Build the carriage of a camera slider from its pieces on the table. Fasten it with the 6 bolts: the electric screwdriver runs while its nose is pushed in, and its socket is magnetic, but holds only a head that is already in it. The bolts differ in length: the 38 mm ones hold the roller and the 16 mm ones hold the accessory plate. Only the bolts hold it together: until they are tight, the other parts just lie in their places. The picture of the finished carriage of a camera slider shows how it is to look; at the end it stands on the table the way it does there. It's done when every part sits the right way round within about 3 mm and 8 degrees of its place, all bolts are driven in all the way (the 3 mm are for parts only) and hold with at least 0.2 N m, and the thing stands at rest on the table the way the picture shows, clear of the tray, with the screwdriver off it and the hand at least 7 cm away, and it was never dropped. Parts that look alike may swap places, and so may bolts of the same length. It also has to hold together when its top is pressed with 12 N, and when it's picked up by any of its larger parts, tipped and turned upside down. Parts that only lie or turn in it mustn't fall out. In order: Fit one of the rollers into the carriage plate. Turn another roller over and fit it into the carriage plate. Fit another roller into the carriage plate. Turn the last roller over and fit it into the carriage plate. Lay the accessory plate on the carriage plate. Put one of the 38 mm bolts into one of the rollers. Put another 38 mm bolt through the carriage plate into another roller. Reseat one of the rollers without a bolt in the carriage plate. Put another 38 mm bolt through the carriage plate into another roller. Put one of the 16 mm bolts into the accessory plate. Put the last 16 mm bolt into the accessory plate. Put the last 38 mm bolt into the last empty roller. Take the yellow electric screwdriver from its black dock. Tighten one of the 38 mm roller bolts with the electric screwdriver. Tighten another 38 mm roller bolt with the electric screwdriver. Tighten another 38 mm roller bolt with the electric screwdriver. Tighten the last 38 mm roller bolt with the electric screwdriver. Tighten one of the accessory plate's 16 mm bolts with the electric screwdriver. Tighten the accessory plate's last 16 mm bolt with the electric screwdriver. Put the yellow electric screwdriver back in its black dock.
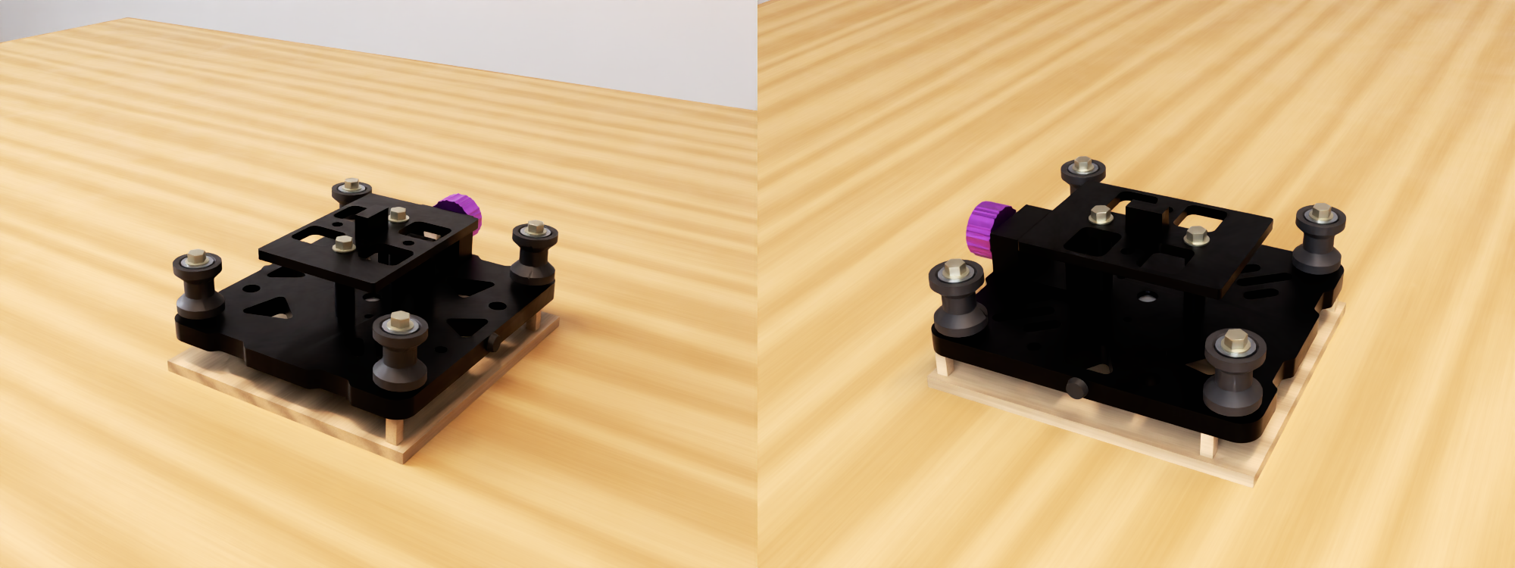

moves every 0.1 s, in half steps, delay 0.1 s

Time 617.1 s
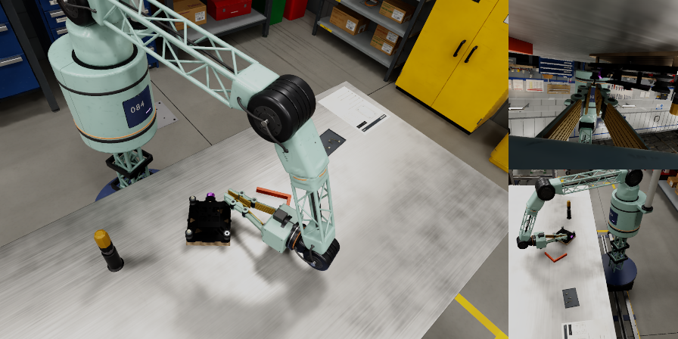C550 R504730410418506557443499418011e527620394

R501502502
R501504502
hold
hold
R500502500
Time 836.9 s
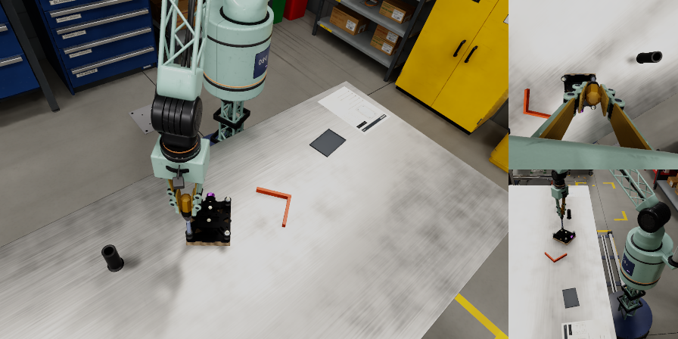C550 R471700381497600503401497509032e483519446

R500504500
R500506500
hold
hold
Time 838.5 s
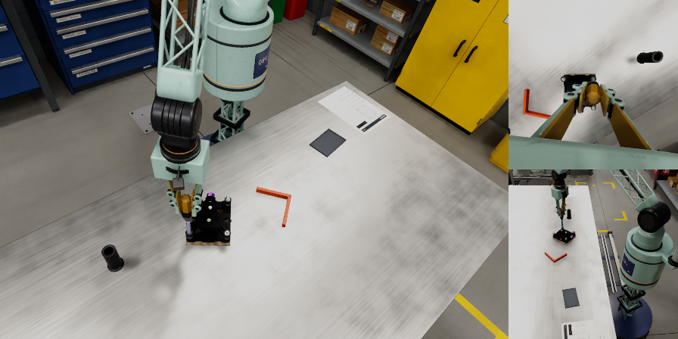C550 R471701381497600503401497509032e483519445

hold
R500506500
hold
hold
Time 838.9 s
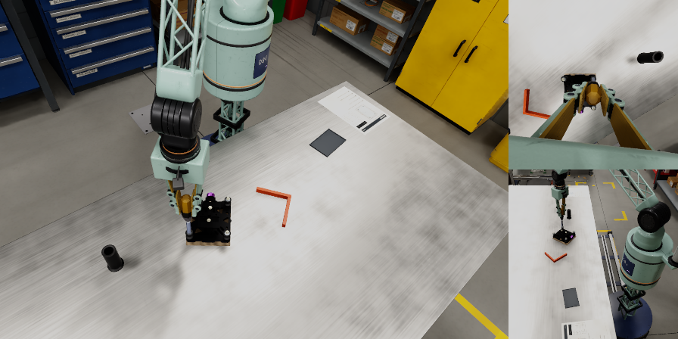C550 R471701381497600503400497509032e483520445

hold
hold
R500506500
hold
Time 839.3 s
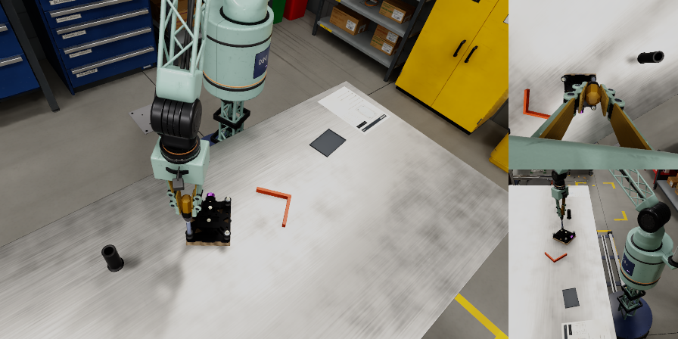C550 R471701381497600503400497509032e483520445

hold
hold
hold
hold
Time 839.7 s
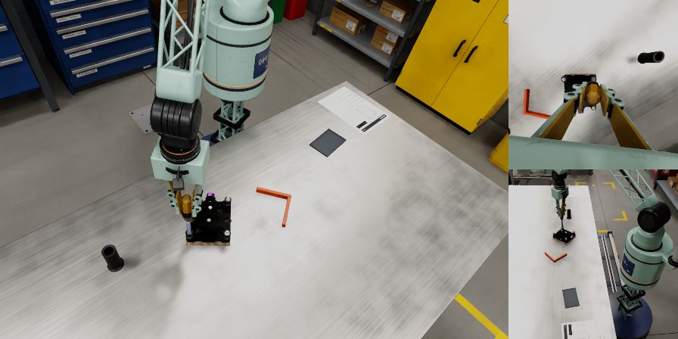C550 R471702381498600503400497509032e483520445

hold
hold
hold
hold
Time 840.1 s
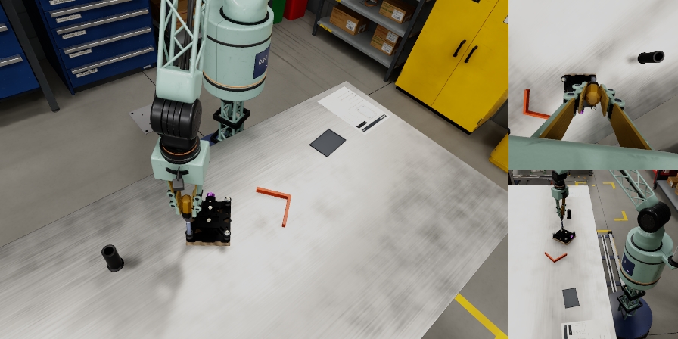C550 R471702381498600503400497509032e483520445

hold
R500506500
R500504500
hold
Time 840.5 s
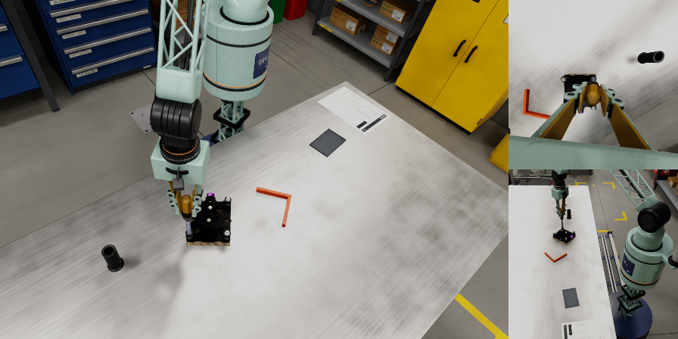C550 R471702381497600503400497510032e483520445

R500504500
hold
R500506500
hold
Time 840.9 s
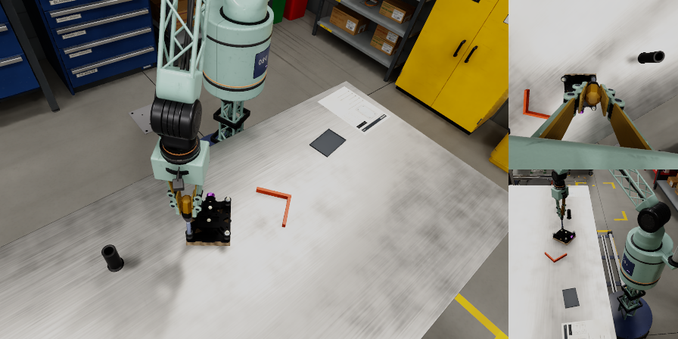C550 R471702381497600503400497510032e483520445

hold
hold
hold
hold
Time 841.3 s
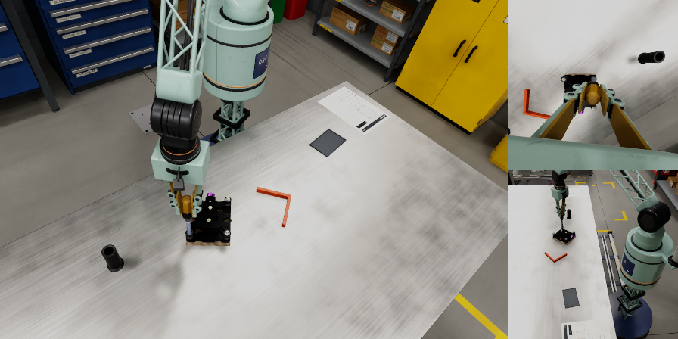C550 R471702381498600503400498509032e483520445

hold
hold
hold
hold
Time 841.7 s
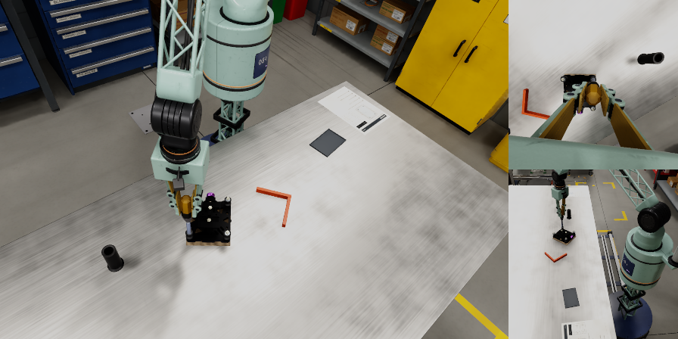C550 R471702381497600502400497508033e483520445

R500506500
hold
R500506500
R501508502
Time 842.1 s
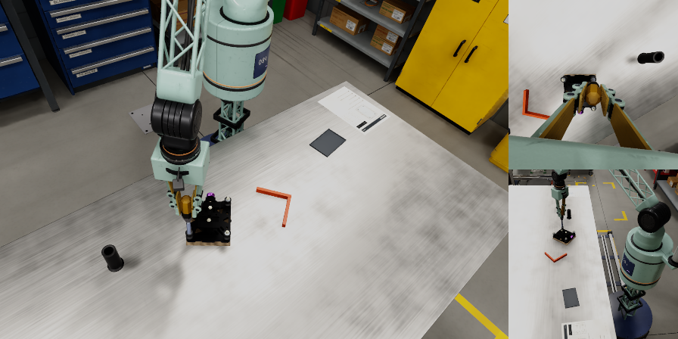C550 R471702381497600503400497509033e483520445

hold
hold
hold
hold
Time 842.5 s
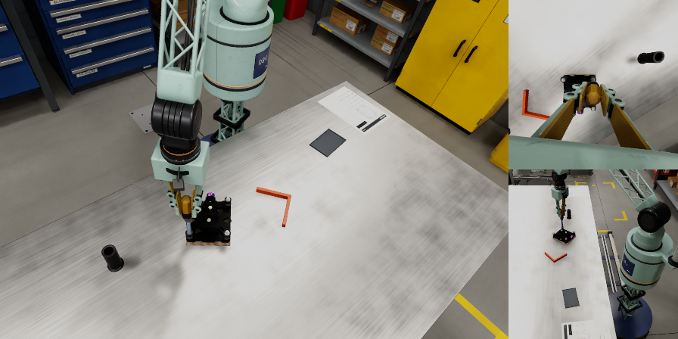C550 R471702381497600503400497509033e483520445

hold
hold
hold
hold
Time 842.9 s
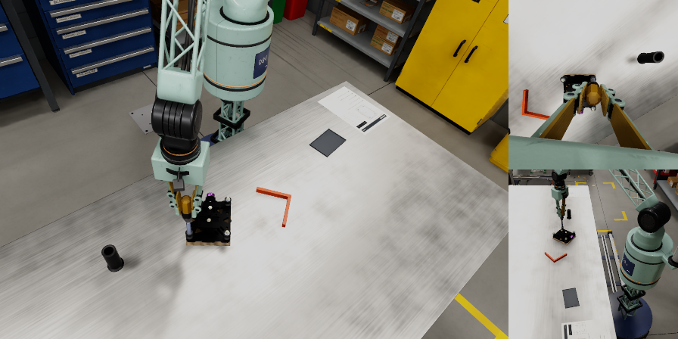C550 R471702381497600503400497509032e483520445

hold
hold
hold
hold
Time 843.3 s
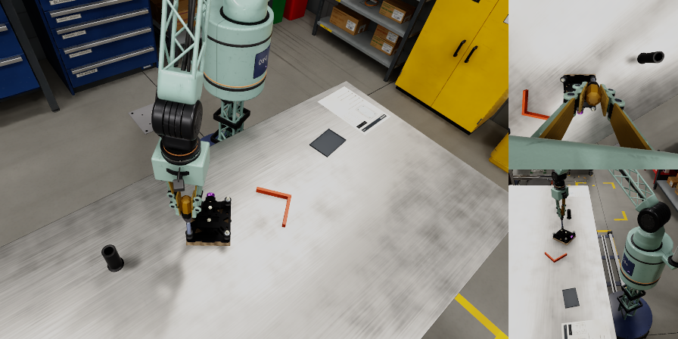C550 R471702381497600503401496509032e483520445

hold
hold
hold
hold
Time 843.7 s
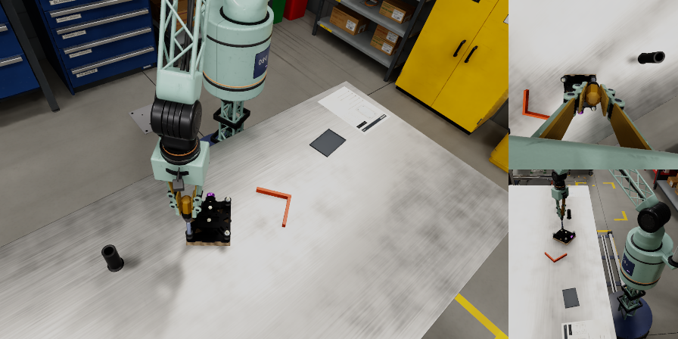C550 R471702381498600503400498509032e483520445

hold
hold
hold
hold
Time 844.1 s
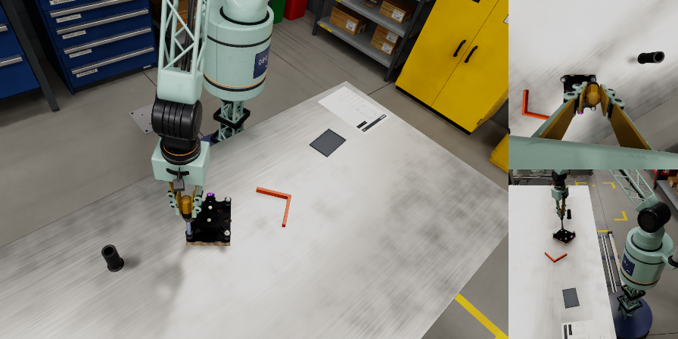C550 R471702381497600502400497509032e483520445

hold
hold
hold
hold
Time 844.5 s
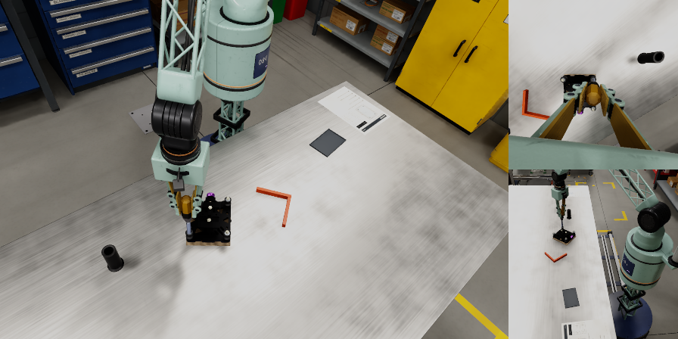C550 R471702381497600503400497509032e483520445

hold
hold
hold
hold
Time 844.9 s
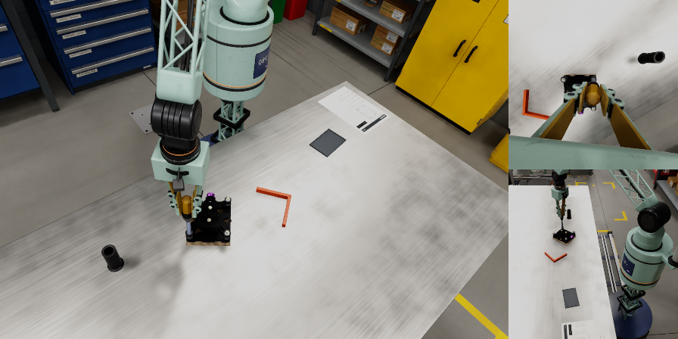C550 R471702381498600502400497510032e483520445

hold
hold
hold
hold
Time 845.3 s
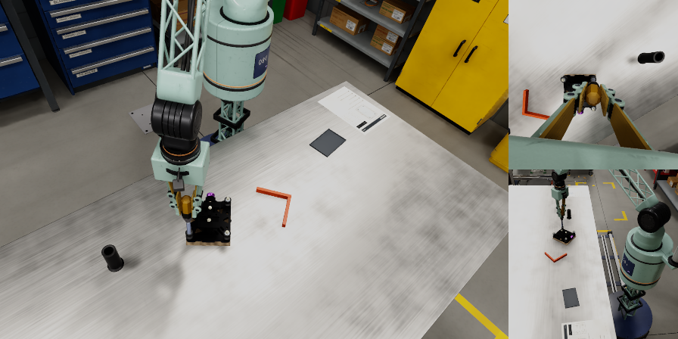C550 R471702381497600503400497509032e483520445

hold
hold
hold
hold
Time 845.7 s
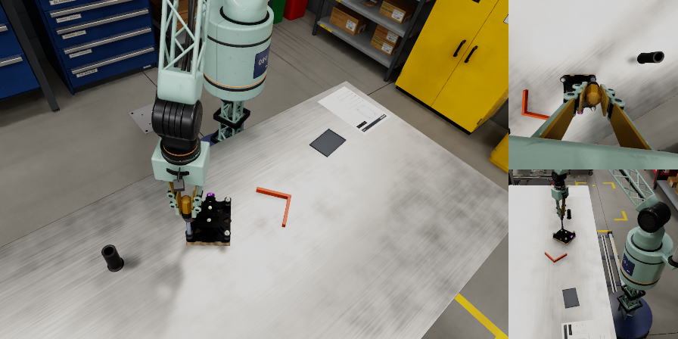C550 R471702381497600503401496509032e483520445

hold
hold
hold
hold
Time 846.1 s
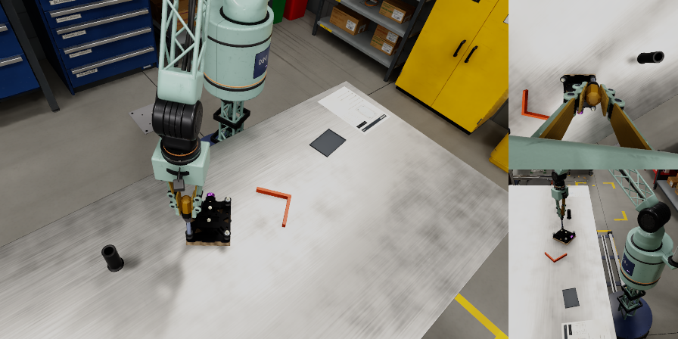C550 R471702381497600503401496509032e483520445

hold
hold
hold
hold
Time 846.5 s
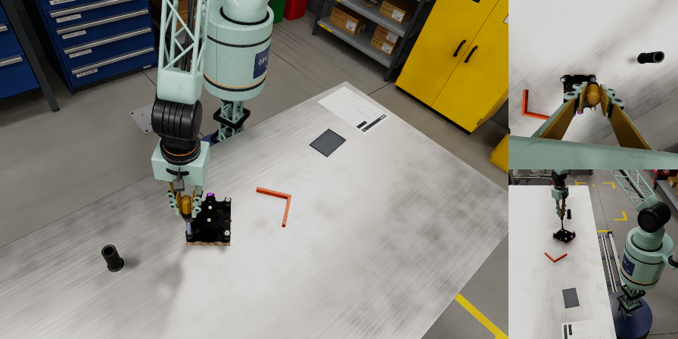C550 R471702381497600503400497509032e483520445

hold
hold
hold
hold
